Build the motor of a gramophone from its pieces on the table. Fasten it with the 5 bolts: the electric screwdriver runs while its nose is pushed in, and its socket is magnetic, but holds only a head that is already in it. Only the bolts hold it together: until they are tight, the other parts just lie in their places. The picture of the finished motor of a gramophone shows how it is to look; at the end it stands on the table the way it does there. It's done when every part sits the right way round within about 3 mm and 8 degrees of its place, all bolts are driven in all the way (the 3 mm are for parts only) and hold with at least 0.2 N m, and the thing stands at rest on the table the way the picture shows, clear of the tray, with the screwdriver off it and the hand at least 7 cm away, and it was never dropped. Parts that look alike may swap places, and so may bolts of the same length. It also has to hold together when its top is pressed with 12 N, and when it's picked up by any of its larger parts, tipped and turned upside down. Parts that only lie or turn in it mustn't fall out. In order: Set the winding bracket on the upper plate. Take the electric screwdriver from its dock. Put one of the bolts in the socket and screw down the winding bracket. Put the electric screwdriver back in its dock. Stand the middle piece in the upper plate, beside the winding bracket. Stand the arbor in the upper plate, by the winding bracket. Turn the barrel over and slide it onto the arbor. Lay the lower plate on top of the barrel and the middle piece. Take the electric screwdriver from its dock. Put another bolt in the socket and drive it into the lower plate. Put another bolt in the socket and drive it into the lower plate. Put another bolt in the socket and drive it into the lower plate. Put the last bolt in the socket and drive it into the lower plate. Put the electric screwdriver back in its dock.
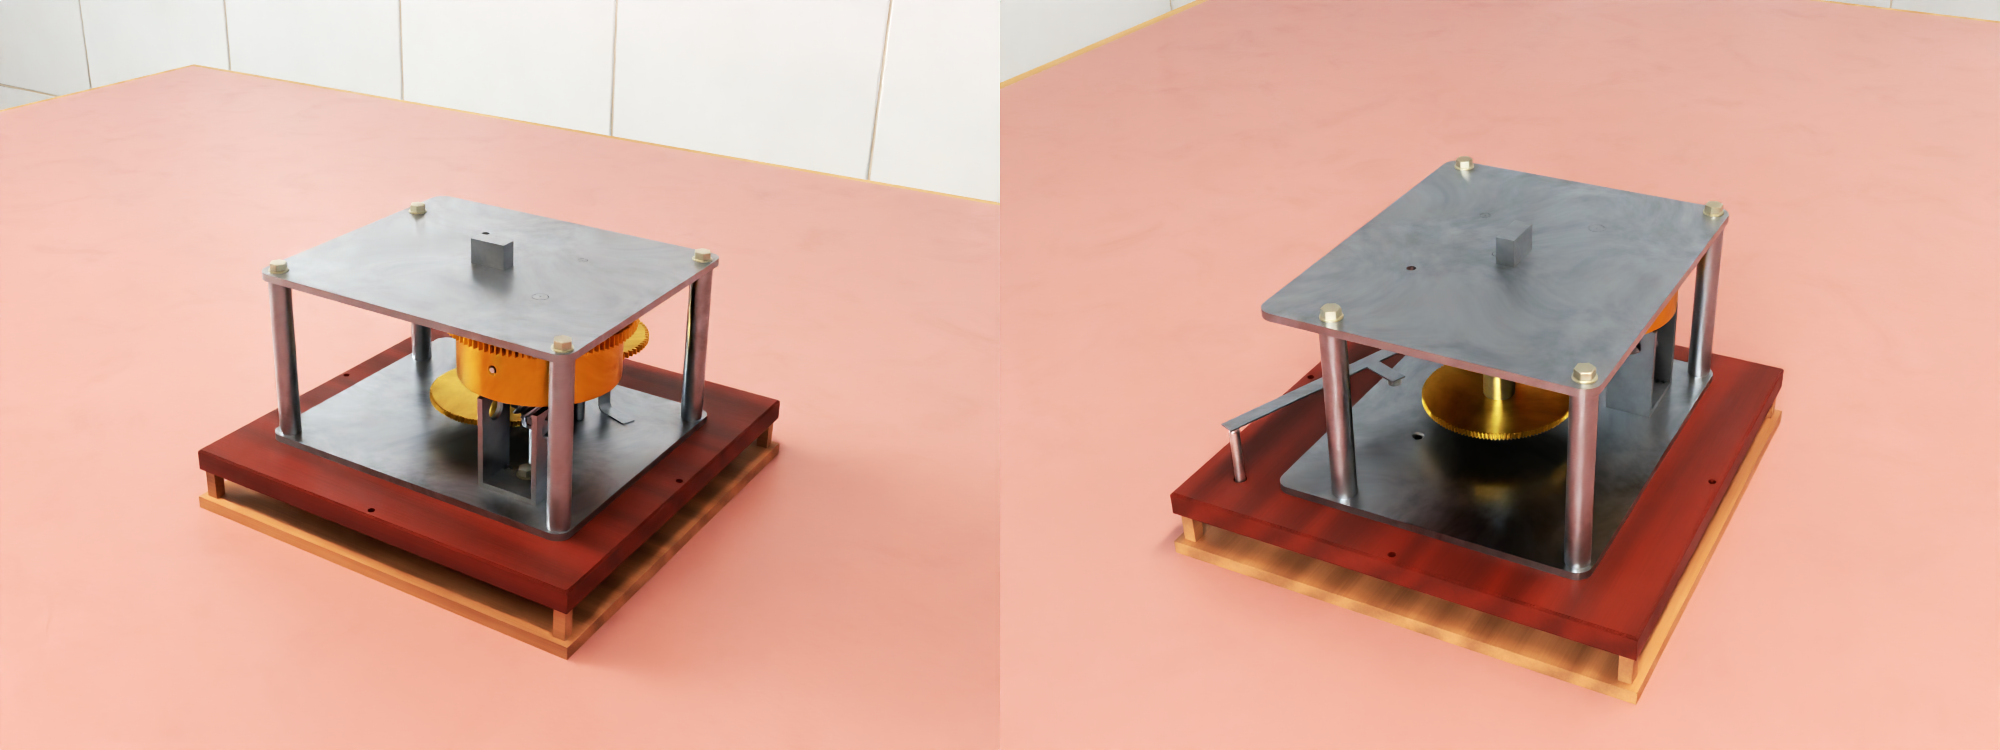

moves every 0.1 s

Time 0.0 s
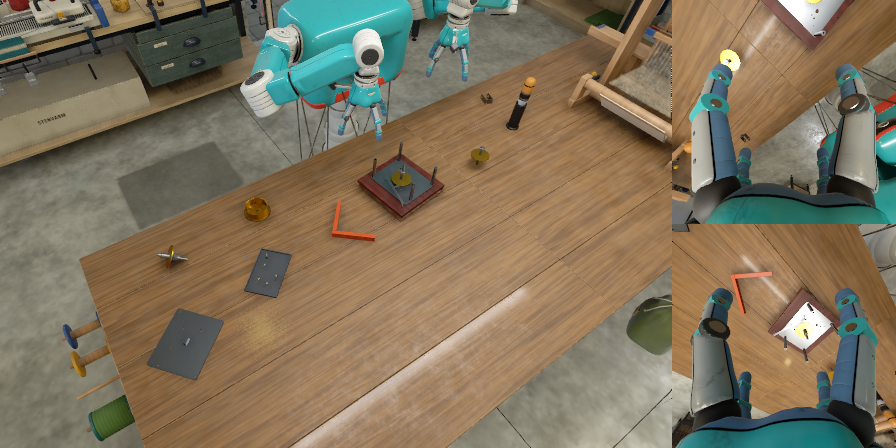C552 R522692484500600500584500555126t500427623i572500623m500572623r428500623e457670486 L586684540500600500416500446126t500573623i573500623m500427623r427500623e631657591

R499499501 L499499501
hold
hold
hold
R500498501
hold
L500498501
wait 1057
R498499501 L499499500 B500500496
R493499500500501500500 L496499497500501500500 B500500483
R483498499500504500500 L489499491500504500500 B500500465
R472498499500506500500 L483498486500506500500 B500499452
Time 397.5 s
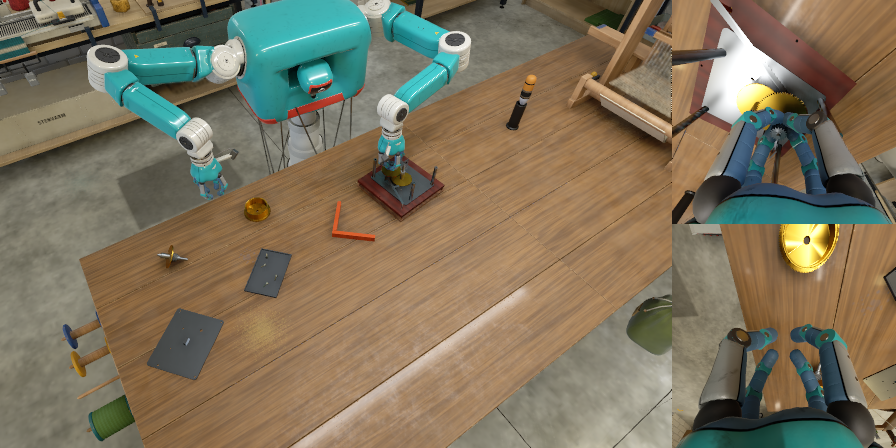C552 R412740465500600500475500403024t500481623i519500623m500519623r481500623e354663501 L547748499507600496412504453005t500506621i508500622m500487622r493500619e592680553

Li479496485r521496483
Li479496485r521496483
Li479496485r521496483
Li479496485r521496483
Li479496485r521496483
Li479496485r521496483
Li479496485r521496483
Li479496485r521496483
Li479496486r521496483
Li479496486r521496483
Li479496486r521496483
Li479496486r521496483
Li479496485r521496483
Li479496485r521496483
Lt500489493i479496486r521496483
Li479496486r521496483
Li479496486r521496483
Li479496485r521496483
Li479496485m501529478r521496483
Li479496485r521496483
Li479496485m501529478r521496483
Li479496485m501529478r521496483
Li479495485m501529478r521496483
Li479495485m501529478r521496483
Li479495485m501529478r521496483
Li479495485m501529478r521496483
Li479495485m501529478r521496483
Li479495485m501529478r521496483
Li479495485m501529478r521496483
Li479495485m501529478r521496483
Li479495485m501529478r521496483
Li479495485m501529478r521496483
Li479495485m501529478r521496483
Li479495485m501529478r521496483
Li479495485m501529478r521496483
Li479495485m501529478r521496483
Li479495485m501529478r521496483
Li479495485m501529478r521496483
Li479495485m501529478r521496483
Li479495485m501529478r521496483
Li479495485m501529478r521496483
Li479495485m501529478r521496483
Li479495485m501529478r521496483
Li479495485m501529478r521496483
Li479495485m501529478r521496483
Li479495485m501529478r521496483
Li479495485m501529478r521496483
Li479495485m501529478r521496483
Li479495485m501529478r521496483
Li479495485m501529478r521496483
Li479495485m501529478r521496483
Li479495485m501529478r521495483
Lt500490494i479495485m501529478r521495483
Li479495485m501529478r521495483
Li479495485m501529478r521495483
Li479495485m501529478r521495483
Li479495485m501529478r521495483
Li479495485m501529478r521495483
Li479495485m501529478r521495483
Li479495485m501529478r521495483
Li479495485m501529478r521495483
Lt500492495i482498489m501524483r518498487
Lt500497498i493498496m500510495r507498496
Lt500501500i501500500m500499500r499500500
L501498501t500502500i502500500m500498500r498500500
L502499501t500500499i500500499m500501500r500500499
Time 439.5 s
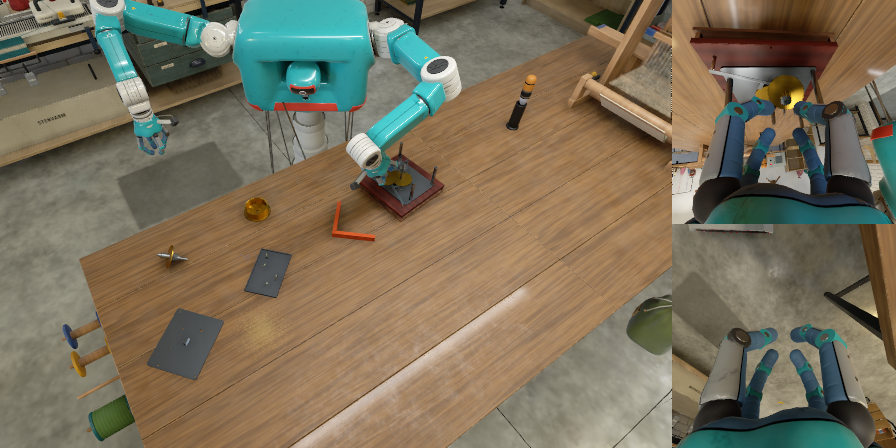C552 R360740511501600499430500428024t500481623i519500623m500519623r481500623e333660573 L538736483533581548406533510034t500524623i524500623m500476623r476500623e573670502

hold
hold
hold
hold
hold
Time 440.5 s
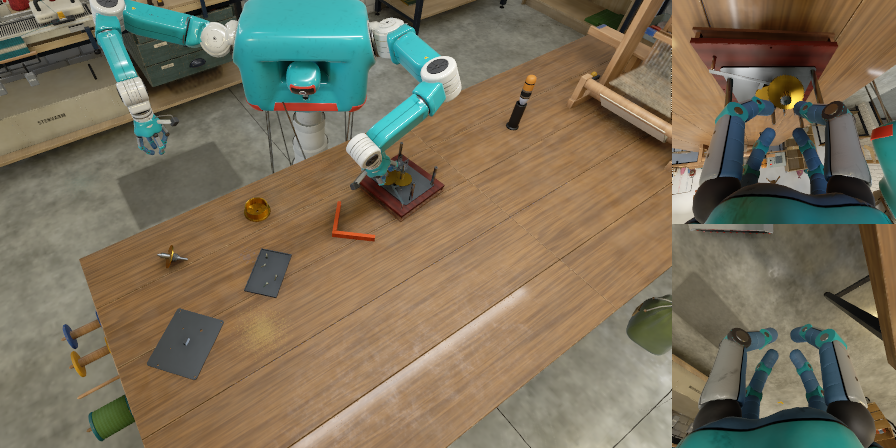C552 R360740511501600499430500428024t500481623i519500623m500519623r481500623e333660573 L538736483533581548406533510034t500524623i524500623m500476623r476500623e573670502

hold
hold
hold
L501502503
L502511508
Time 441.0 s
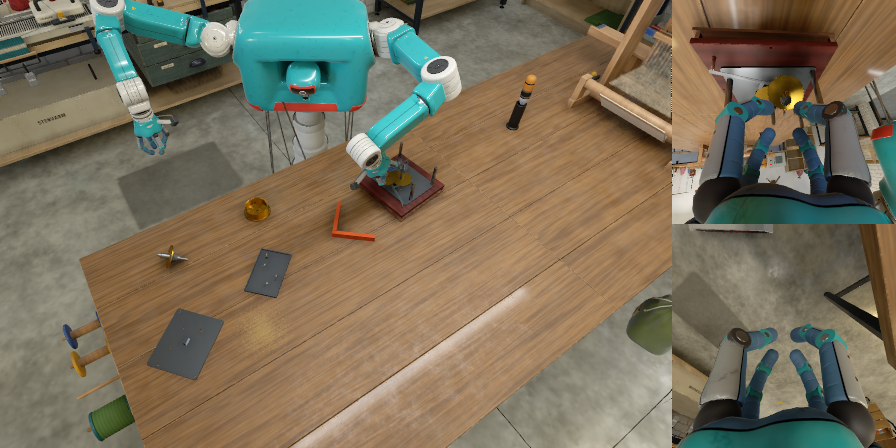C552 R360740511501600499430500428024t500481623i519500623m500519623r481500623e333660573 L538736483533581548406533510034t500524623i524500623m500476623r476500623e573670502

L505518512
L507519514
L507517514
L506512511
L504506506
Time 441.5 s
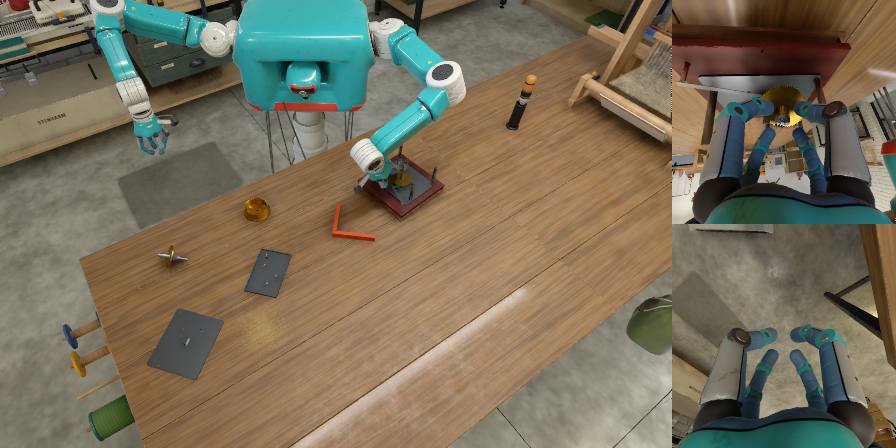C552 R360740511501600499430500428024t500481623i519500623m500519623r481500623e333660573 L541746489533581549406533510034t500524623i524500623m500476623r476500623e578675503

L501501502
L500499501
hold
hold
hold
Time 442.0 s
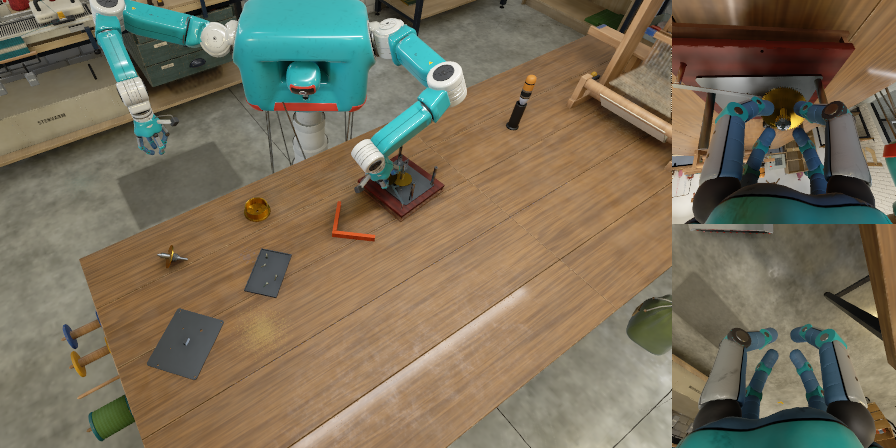C552 R360740511501600499430500428024t500481623i519500623m500519623r481500623e333660573 L542748490533581548406533509034t500524623i524500623m500476623r476500623e578675503

hold
hold
hold
hold
hold
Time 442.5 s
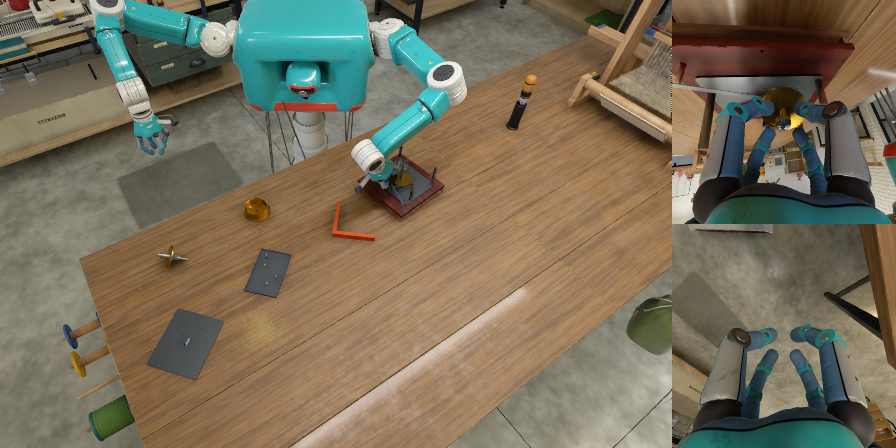C552 R360740511501600499430500428024t500481623i519500623m500519623r481500623e333660573 L542748490533581548406533509034t500524623i524500623m500476623r476500623e578675503

hold
hold
hold
hold
hold
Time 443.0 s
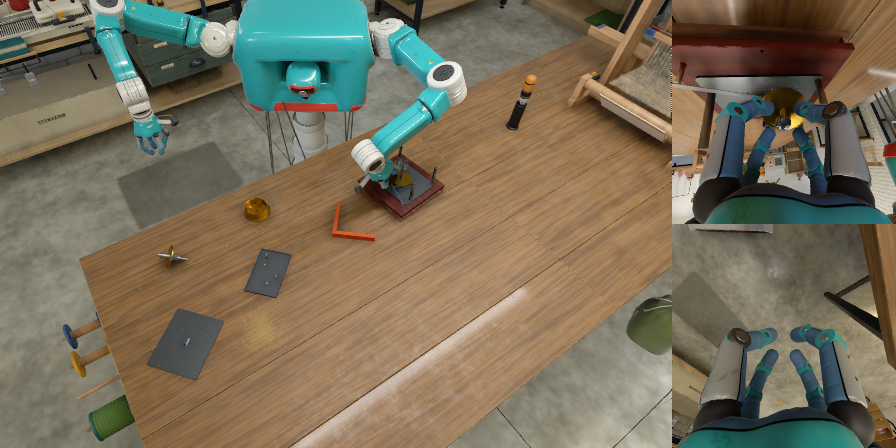C552 R360740511501600499430500428024t500481623i519500623m500519623r481500623e333660573 L542748490533581548406533509034t500524623i524500623m500476623r476500623e578675503

hold
hold
hold
hold
hold
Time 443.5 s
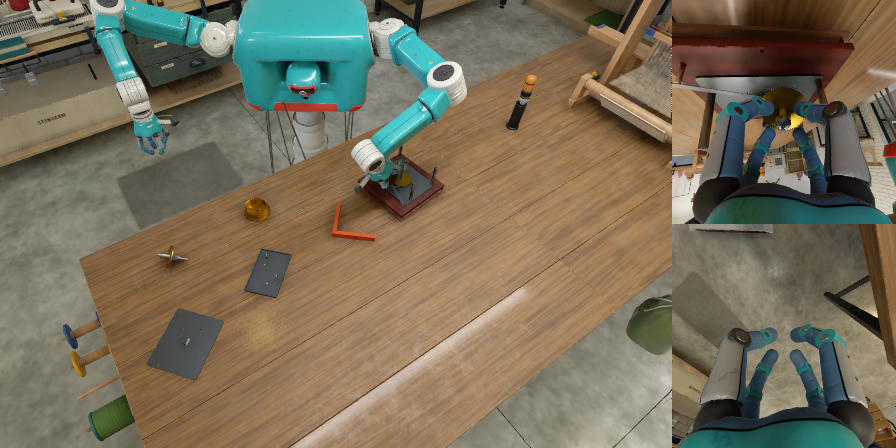C552 R360740511501600499430500428024t500481623i519500623m500519623r481500623e333660573 L542748490533581548406533509034t500524623i524500623m500476623r476500623e578675503

hold
hold
hold
hold
Lt500496500i495500500m500505500r505500500
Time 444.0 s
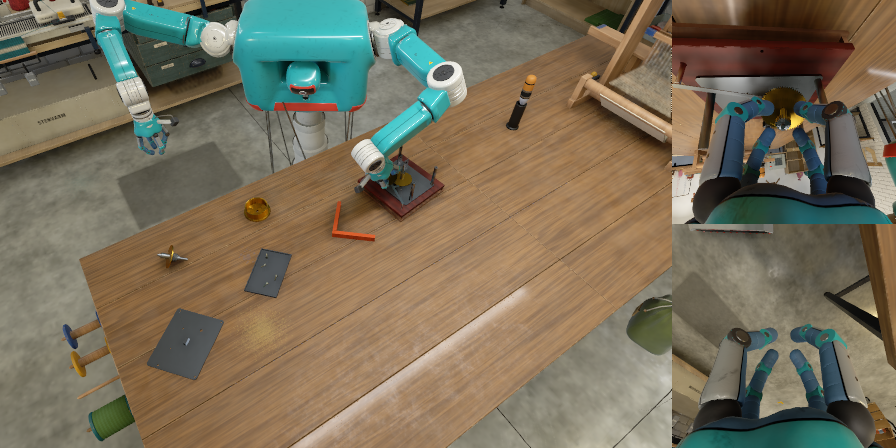C552 R360740511501600499430500428024t500481623i519500623m500519623r481500623e333660573 L542748490533581548406533509034t500524623i524500623m500476623r476500623e578675503

hold
Lt500495500i495500500m500505500r505500500
Lt500495500i495500500m500505500r506500500
Lt500496500i495500500m500505500r505500500
Lt500495500i495500500m500505500r506500500
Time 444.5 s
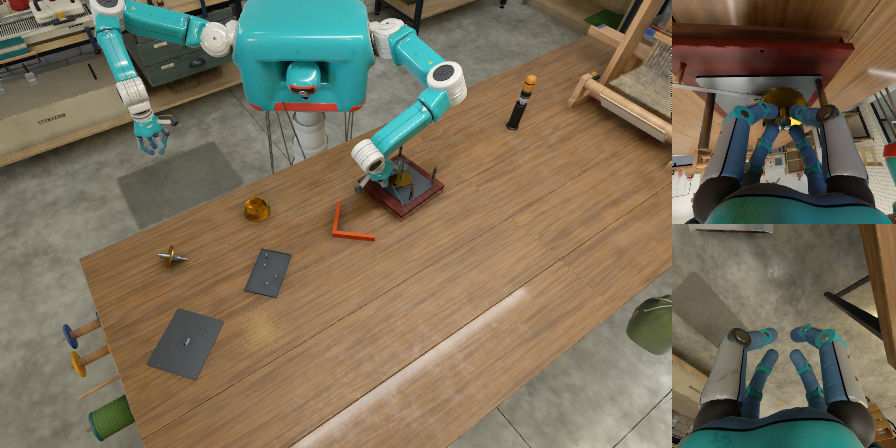C552 R360740511501600499430500428024t500481623i519500623m500519623r481500623e333660573 L542748490533581548406533509020t500517623i517500623m500483623r483500624e578675503

Lt500495500i495500500m500505500r506500500
Li495500500m500506500r506500500
Lt500499500i499500499m500502499r502500499
Lt500493496i489500494m500512493r512500493
Lt500486491i478500486m500522486r522500485
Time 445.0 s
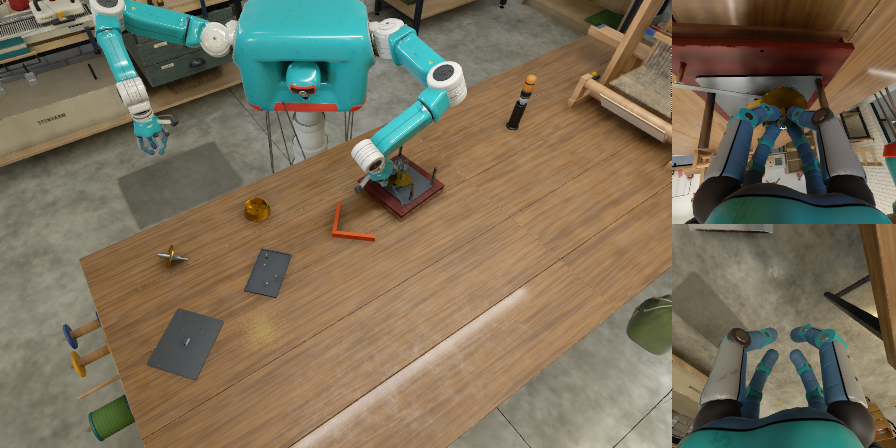C552 R360740511501600499430500428024t500481623i519500623m500519623r481500623e333660573 L542747490533581548406533509013t500513623i514500623m500486624r487500624e578675503

Lt500481487i471500480m500528480r529500479
Lt500482488r527500481
Lt500483489
hold
hold
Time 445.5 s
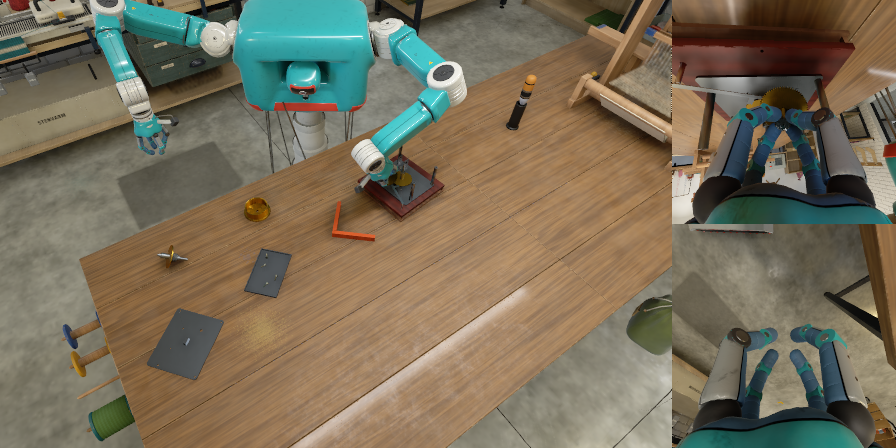C552 R360740511501600499430500428024t500481623i519500623m500519623r481500623e333660573 L542748490533581549406533510011t500511622i513500623m500487623r489500622e578675503

hold
Lr526500482
hold
hold
hold
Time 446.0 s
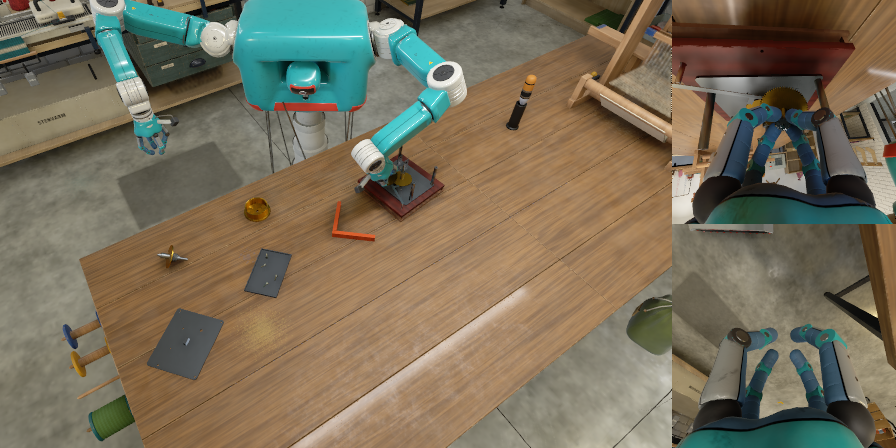C552 R360740511501600499430500428024t500481623i519500623m500519623r481500623e333660573 L542748490533581549406533510011t500511622i513500623m500487623r489500622e578675503

hold
hold
Lm501527481
Lm501527481
Lm501527481
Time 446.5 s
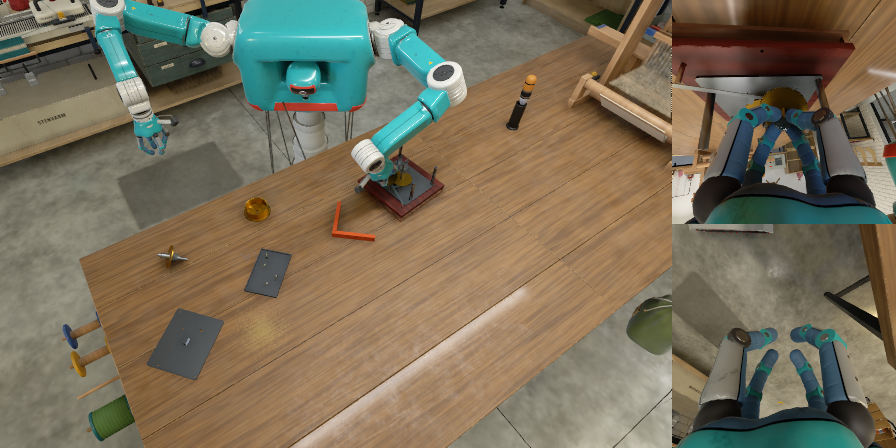C552 R360740511501600499430500428024t500481623i519500623m500519623r481500623e333660573 L542748490533581549406533510011t500511622i513500623m500487623r489500622e578675503

L498494499m501527481
L495487495m501527481
L493478492497500501500i472500480m501527481
L494471490493500504500m501527481e502479504
L497468494489501507500m501527481
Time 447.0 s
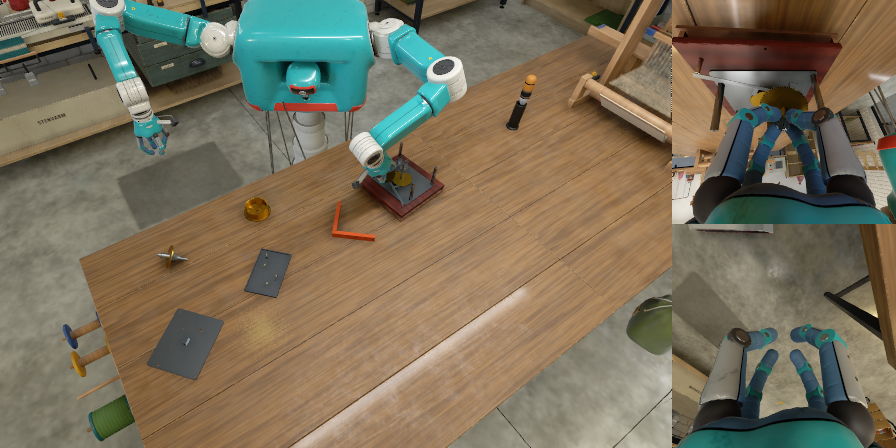C552 R360740511501600499430500428024t500481623i519500623m500519623r481500623e333661573 L540740486531584544405531508011t500511622i513500623m500487623r489500622e578670504

L500468502485502509500m501527481
L505471510482501510500m501527481
L510476519482501510500m501527481
L512478524482501510500m501527481r525499483
L513480526482501510500m501527481
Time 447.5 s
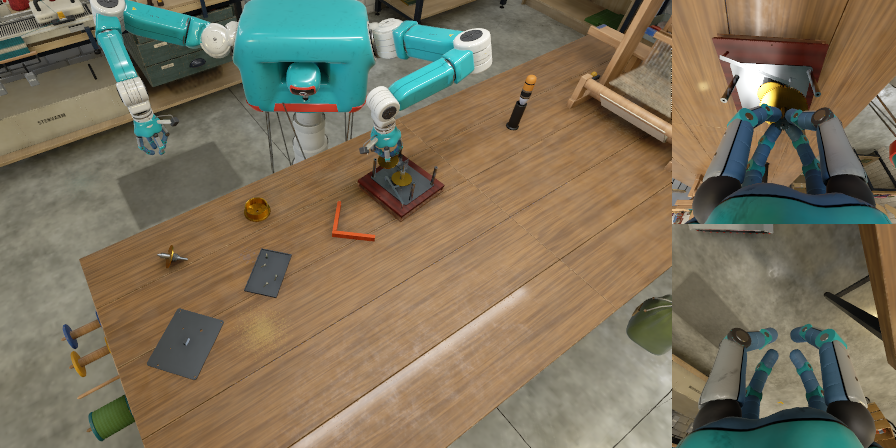C552 R360740511501600499430500428024t500481623i519500623m500519623r481500623e333661573 L543726492515598514401514503011t500511622i513500623m500487623r489500622e597658520

L512484525484502509500m501527481r525499483
L509488520488502507500i472499480m501527481r525499483
L505492512493501504500i472499480m501527481r525499483
L501496505i472499480m501527481r525499483
Li472499480m502527481r525499483
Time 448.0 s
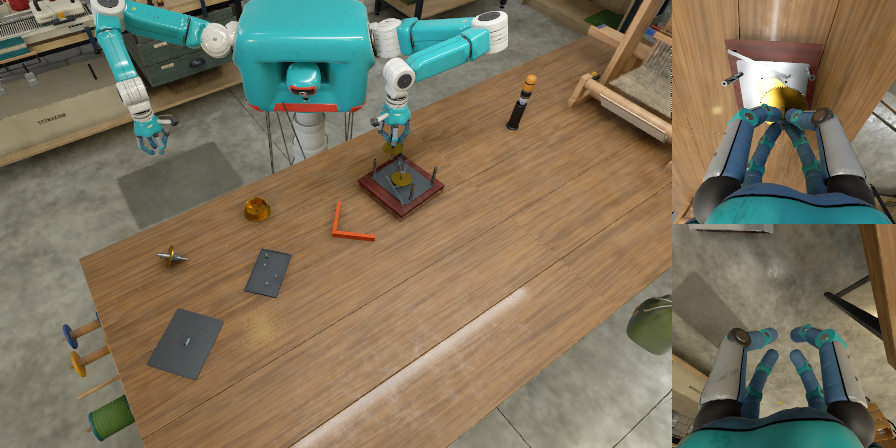C552 R360740511501600499430500428024t500481623i519500623m500519623r481500623e333661573 L547721500504600494400504504011t500511622i513500623m500487623r489500622e609655535

L500498500500500500500i472499480m502527481r525499483
Li472499480m502527481r525499483
Li472499480m502527481r525499483
L500498501i472499480m502527481r525499483
Li472499480m502527481r525499483
Li472499480m502527481r525499483
Li472499480m502527481r525499483
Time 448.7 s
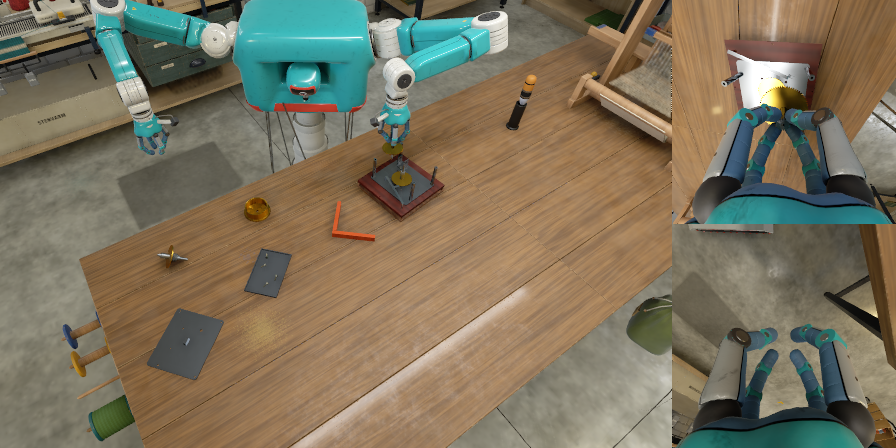C552 R360740511501600499430500428024t500481623i519500623m500519623r481500623e333661573 L546721500504600494400504504011t500511622i513500623m500487623r489500622e609655535

Li472499480m502527481r525499483
Li472499480m502527481r525499483
Li472499479m502527480r525499483
Li472499479m502528480r525499483
Li472499480m502527481r525499484
Lt501484490i472499480m502527481r525499483
Lt501484490i472499480m502527481r525499483
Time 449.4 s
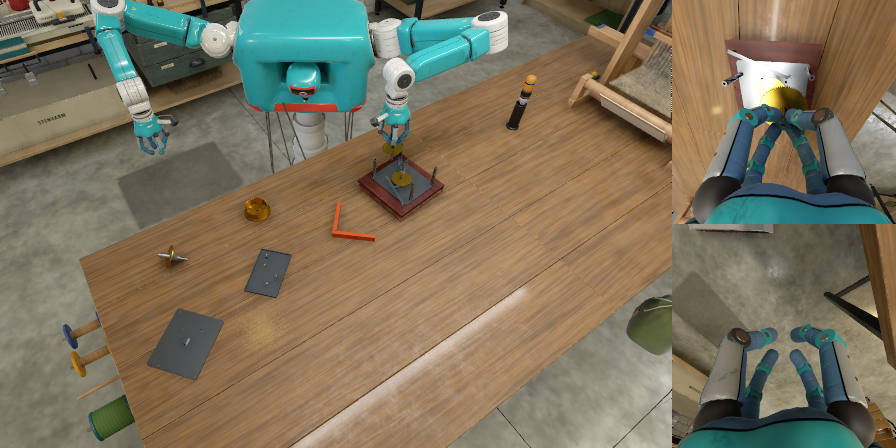C552 R360740511501600499430500428024t500481623i519500623m500519623r481500623e333661573 L546721500504600494400504504011t500511622i513500622m500487623r488500623e609655535

Lt501484490i472499480m502527481r526499483
Lt501484490i472499480m502527481r526499483
Lt501484490i472499480m502527481r526499483
Lt501484490i472499480m502527481r526499482
Lt501484490i472499480m502527481r526499482
Lt501484490i472499480m502527481r526499482
Lt501484490i472499480m502527481r526499482
Lt501484490i472499480m502527481r526499482
Lt501484490i472499480m502527481r526499482
Lt501484490i472499480m502527481r526499482
Lt501484490i472499480m502527481r526499482
Lt501484490i472499480m502527481r526499482
Lt501484490i472499480m502527481r526499482
Lt501484490i472499480m502527481r526499482
Lt501484490i472499480m502527481r526499482
Lt501484490i472499480m502527481r526499482
Lt501484490i472499480m502527481r526498482
Lt501484490i472499480m502527481r526498482
Lt501484490i472499480m502527481r526498482
Lt501484490i472498480m502527481r526498482
Lt501484490i472498480m502527481r526498482
Lt501484490i472498480m502527481r526498482
Lt501484490i472498480m503527481r526498482
Lt501484490i472498480m503527481r526498482
Lt501484490i472498480m503527481r526498482
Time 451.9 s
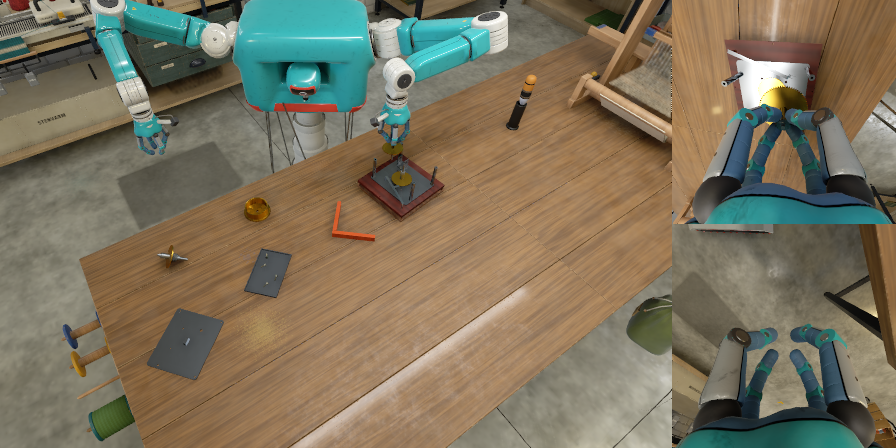C552 R360740511501600499430500428024t500481623i519500623m500519623r481500623e333661573 L546721500504600494400504504011t500511622i513500622m500487623r488500623e609655535

Lt501484490i472498480m503527481r526498482
Lt501484490i472498480m503527481r526498482
Lt501484490i472498480m503527481r526498482
Lt501484490i472498480m503527481r526498482
Lt501484490i472498480m503527481r526498482
Lt501484490i472498480m503527481r526498482
Lt501484490i472498480m503527481r526498482
Lt501484490i472498480m503527481r526498482
Lt501484490i472498480m503527481r526498482
Lt501484490i472498480m503527481r526498482
Lt501484490i472498480m503527481r526498482
Lt501484490i472498480m503527481r526498482
Lt501484490i472498480m503527481r526498482
Lt501484490i472498480m503527481r526498482
Lt501484490i472498480m503527481r526498482
Lt501484490i472498480m503527481r526498482
Lt501484490i472498480m503527481r526498482
Lt501484490i472498480m503527481r526498482
Lt501484490i472498480m503527481r526498482
Lt501484490i472498480m503527481r526498482
Lt501484490i472498480m503527481r526498482
Lt501484490i472498480m503527481r526498482
Lt501484490i472498480m503527481r526498482
Lt501484490i472498480m503527481r526498482
Lt501484490i472498480m503527481r526498482
Lt501484490i472498480m503527481r526498482
Lt501484490i472498480m503527481r526498482
Lt501484490i472498480m503527481r526498482
Lt501484490i472498480m503527481r526498482
Lt501484490i472498480m503527481r526498482
Lt501484490i472498480m503527481r526498482
Lt501484490i472498480m503527481r526498482
Lt501484490i472498480m503527481r526498482
Lt501484490i472498480m503527481r526498482
Lt501484490i472498480m503527481r526498482
Lt501484490i472498480m503527481r526498482
Lt501484490i472498480m503527481r526498482
Lt501484490i472498480m503527481r526498482
Lt501484490i472498480m503527481r526498482
Lt501484490i472498480m503527481r526498482
Lt501484490i472498480m503527481r526498482
Li472498480m503527481r526498482
Li472498480m503527481r526498482
Li472498480m503527481r526498482
Li472498480m503527481r526498482
Li472498480m503527481r526498482
Li472498480m503527481r526498482
Li472498480m503527481r526498482
Li472498480m503527481r526498482
Lt501484491i472498480m503527481r526498482
Lt501484491i472498480m503527481r526498482
Lt501484490i472498480m503528480r526498482
Lt501484490i472498480m503528480r526498482
Lt501484490i472498480m503528480r526498482
Lt501484490i472498480m503527481r526498482
Lt501484490i472498480m503527481r526498482
Lt501484490i472498480m503528480r526498482
Lt501484490i472498480m503528480r526498482
Lt501484490i472498480m503528480r526498482
Lt501484490i472498480m503527481r526498482
Lt501484490i472498480m503527481r526498482
Lt501484490i472498480m503528480r526498482
Lt501484490i472498480m503528480r526498482
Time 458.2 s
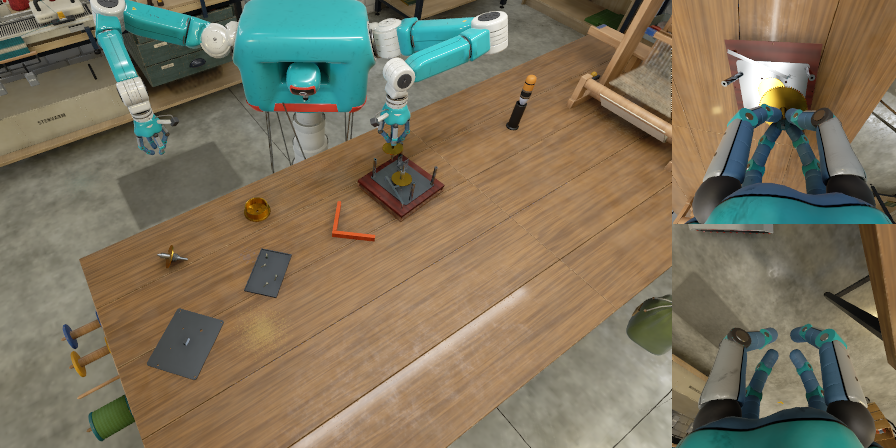C552 R360740511501600499430500428024t500481623i519500623m500519623r481500623e333661573 L546721500504600494400504504011t500512622i513500622m500487622r488500623e609655535

Lt501484490i472498480m503528480r526498482
Lt501484490i472498480m503527481r526498482
Lt501484490i472498480m503527481r526498482
Lt501484490i472498480m503528481r526497482
Lt501484490i472498480m503528480r526497482
Lt501484490i472498480m503528480r526497482
Lt501484490i472498480m503527481r526497482
Lt501484490i472498480m503527481r526497482
Lt501484490i472498480m503527481r526497482
Lt501484490i472498480m503528480r526497482
Lt501484490i472498480m503528480r526497482
Lt501484490i472498480m503527481r526497482
Lt501484490i472498480m503527481r526497482
Lt501484490i472498480m503527481r526497482
Lt501484490i472498480m503528481r526497482
Lt501484489i472498480m503528480r526497482
Lt501484490i472498480m503528481r526497482
Lt501484490i472498480m503527481r526497482
Lt501484490i472498480m503527481r526497482
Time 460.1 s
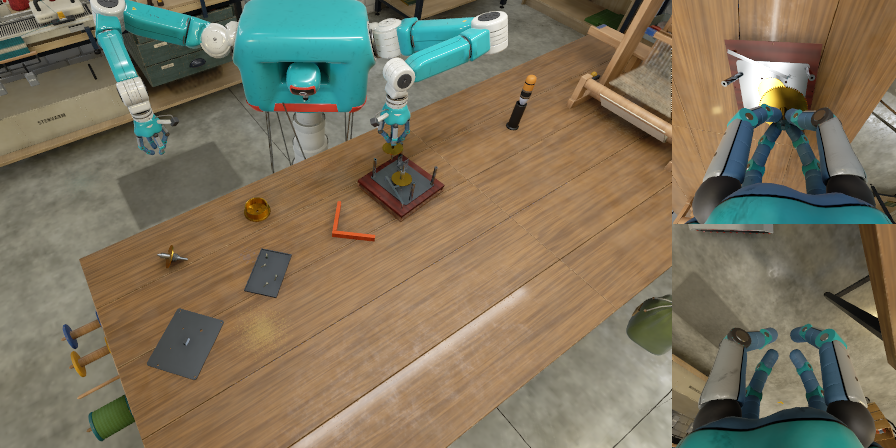C552 R360740511501600499430500428024t500481623i519500623m500519623r481500623e333661573 L546721500504600494400504504011t500511622i513500622m500487623r488500623e609655535

Lt501484490i472498480m503527481r526497482
Lt501484490i472497480m503527481r526497482
Lt501484490i472497480m503527481r526497482
Lt501484490i472497480m503527481r526497482
Lt501484490i472497480m503527481r526497482
Lt501484490i472497480m503527481r526497482
Lt501484490i472497480m503527481r526497482
Lt501484490i472497480m503527481r526497482
Lt501484490i472497480m503527481r526497482
Lt501484490i472497480m503527481r526497482
Lt501484490i472497480m503527481r526497482
Lt501484490i472497480m503527481r526497482
Lt501484490i472497480m503527481r526497482
Lt501484490i472497480m503527481r526497482
Lt501484490i472497480m503527481r526497482
Lt501484490i472497480m503527481r526497482
Lt501484490i472497480m503527481r526497482
Lt501484490i472497480m503527481r526497482
Lt501484490i472497480m503527481r526497482
Lt501484490i472497480m503527481r526497482
Lt501484490i472497480m503527481r526497482
Lt501484490i472497480m503527481r526497482
Lt501484490i472497480m503527481r526497482
Lt501484490i472497480m503527481r526497482
Lt501484490i472497480m503527481r526497482
Lt501484490i472497480m503527481r526497482
Lt501484490i472497480m503527481r526497482
Lt501484490i472497480m503527481r526497482
Lt501484490i472497480m503527481r526497482
Lt501484490i472497480m503527481r526497482
Lt501484490i472497480m503527481r526497482
Lt501484490i472497480m503527481r526497482
Lt501484490i472497480m503527481r526497482
Lt501484490i472497480m503527481r526497482
Lt501484490i472497480m503527481r526497482
Lt501484490i472497480m503527481r526497482
Lt501485490i472497480m503527481r526497482
Lt501485490i472497480m503527481r526497482
Lt501484491i472497480m503527481r526497482
Lt501484491i472497480m503528480r526497482
Lt501485491i472497480m503528480r526497482
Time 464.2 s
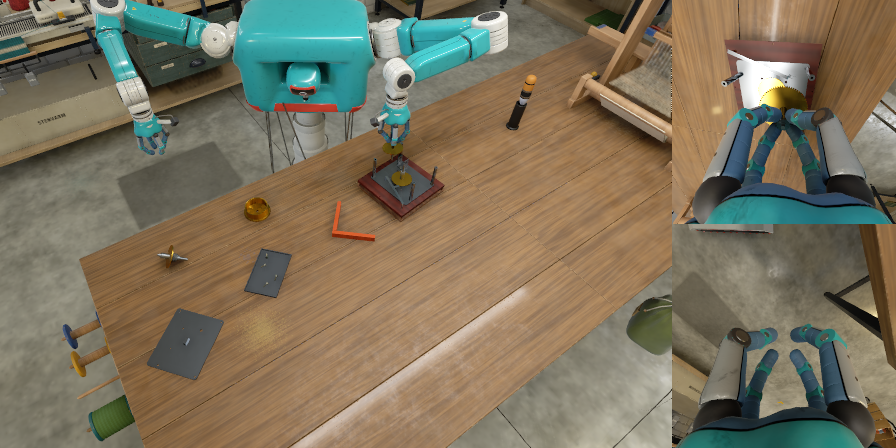C552 R360740511501600499430500428024t500481623i519500623m500519623r481500623e333661573 L546721500504600494400504504011t500512622i513500622m500487623r488500623e609655535

Lt501484490i472497480m503528480r526497482
Lt501484490i472497480m503528480r526497482
Lt501484490i472497480m503528480r526497482
Lt501484490i472497480m503528480r526497482
Lt501484490i472497480m503528480r526497482
Lt501484490i472497480m503528480r526497482
Lt501484490i472497480m503528480r526497482
Lt501484490i472497480m503528480r526497482
Lt501484490i472497480m503528480r526497482
Lt501484490i472497480m503528480r526497482
Lt501484490i472497480m503528480r526497482
Lt501484490i472497480m503528480r526497482
Lt501484490i472497480m503528480r526497482
Lt501484490i472497480m503528480r526497482
Lt501484490i472497480m503528480r526497482
Lt501484490i472497480m503527480r526497482
Lt501484490i472497480m503527480r526497482
Lt501484490i472497480m503527481r526497482
Lt501484490i472497480m504527481r525497482
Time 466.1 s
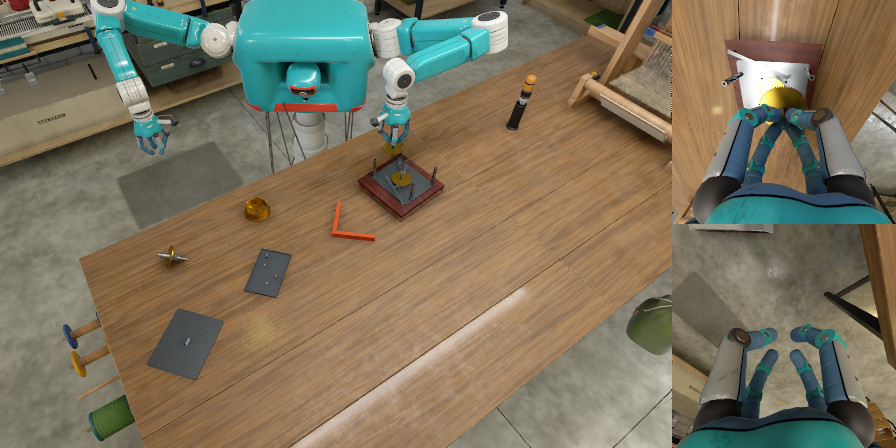C552 R360740511501600499430500428024t500481623i519500623m500519623r481500623e333661573 L546721500504600494400504504011t500512622i513500622m500487622r488500623e609655535

Lt501484490i472497480m504527481r525497482
Lt501484489i472497480m504527481r525497482
Lt501484490i473497481m504527482r525497483
Lt501484490i473497481m504527481r525497483
Lt501484490i473497481m504527481r525497483
Lt501484490i472497481m504527481r525497483
Lt501484490i472497481m504527481r525497483
Lt501484490i473497481m504527481r525497483
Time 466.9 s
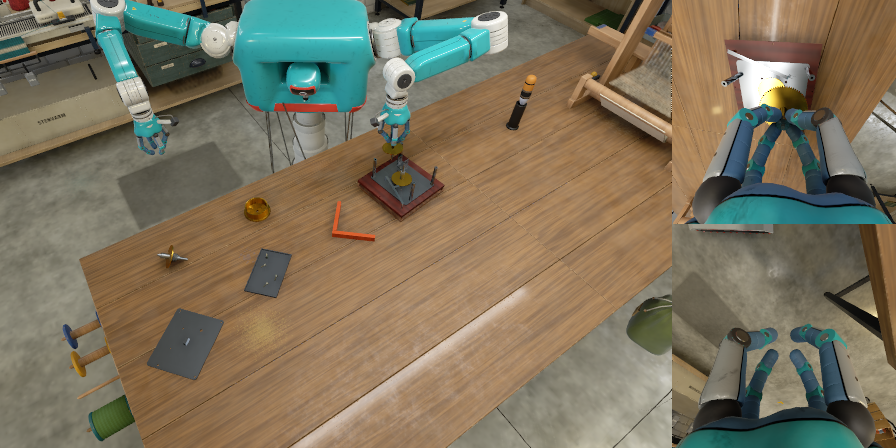C552 R360740511501600499430500428024t500481623i519500623m500519623r481500623e333661573 L546721500504600494400504504011t500511622i513500623m500487622r489500623e609655535

Lt501484490i472497480m504527481r525497483
Lt501484490i472497480m504527481r525497483
Lt501484490i472497480m504527481r525497483
Lt501484490i472497480m504527481r525497483
Lt501484490i472497480m504527481r525497483
Lt501484490i472497480m504527481r525497483
Lt501484490i472497480m504527481r525497483
Lt501484490i472497480m504527481r525497483
Lt501484490i472497480m504527481r525497483
Lt501484490i472497480m504527481r525497483
L500499501t501484490i472497480m504527481r525497483
L500505500501499499500t501484490i472497480m504527481r525497483
L500513500502499498500t501484490i472497480m504527481r525497483
L499520500502499498500t501484490i472497480m504527481r525497483
L498523501501499499500t501484490i472497480m504527481r525497483
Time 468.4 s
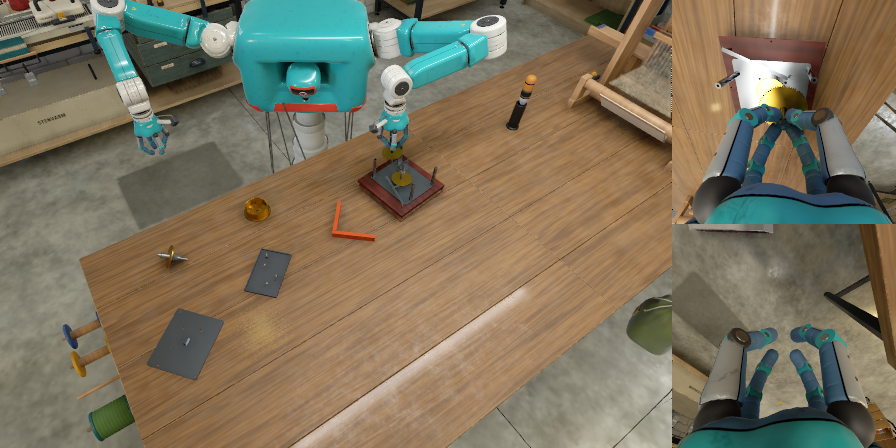C552 R360740511501600499430500428024t500481623i519500623m500519623r481500623e333661573 L546726500506600496400506503011t500511622i513500622m500487622r489500623e608658532

L498524501t501484490i472497480m504527481r525497483e496508491
L499522501t501484490i472497480m504527481r525497483
L500515500500500500500t501484490i472497480m504527481r524496483
L501509501t501484490i472497480m504527481r524496483
L501503501t501484490i472497480m504527481r524496483
